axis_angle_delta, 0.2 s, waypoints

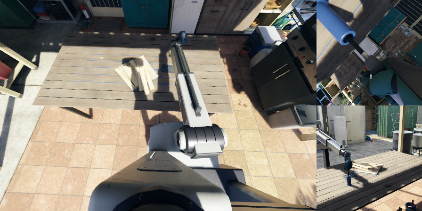R 954 -73 206, 40 -91 -7, 88 41 -24, 0, tips 36 65 102, 19 32 74, 5 28 74, -8 26 69, -20 27 70. Base. Camera 11 173 884, 36 1 -93, 3 -100 0

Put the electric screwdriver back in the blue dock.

position: 0.0 -0.1 -2.0; rotation: 0.86 0.50 0.03 0.3; thumb: -0.1 0.2 -0.2; index: 0.1 0.0 -0.2; middle: 0.0 0.0 -0.1; ring: 0.0 0.3 -1.5; little: 0.2 0.1 -2.1
base: 0.0 0.0 0.0
